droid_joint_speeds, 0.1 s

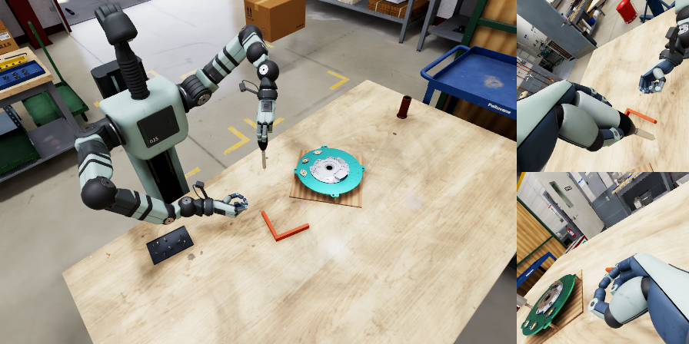R joints 100 20 36 104 -42 24 6, 517 80 123, -2 100 -9, 99 0 -14, 0, tips 15 33 88, 16 47 89, 5 37 60, -8 34 53. L joints 154 52 49 104 46 -35 -65, 483 205 309, 0 -10 -99, -73 68 -7, 27, tips 13 -19 104, 20 -59 105, 6 -59 105, -9 -36 47. Torso joints 630. Base. Camera 1116 -309 983, -55 42 -72, 66 75 -7

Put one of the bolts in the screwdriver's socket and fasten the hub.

[0.63, 0.10, -0.16, 0.09, 0.94, -0.26, 0.70, 0.94, 0.000, 0.000, 0.000, 0.000, 0.000, 0.000, 0.000, 0.000, 0.000, 0.000, 0.000, 0.000, 0.01, 0.09, -0.17, -0.24, 0.02, -0.10, -0.24, 0.85, 0.000, 0.000, 0.000, 0.000, 0.000, 0.000, 0.000, 0.000, 0.000, 0.000, 0.000, 0.000, 0.000, 0.000, 0.000, 0.00]
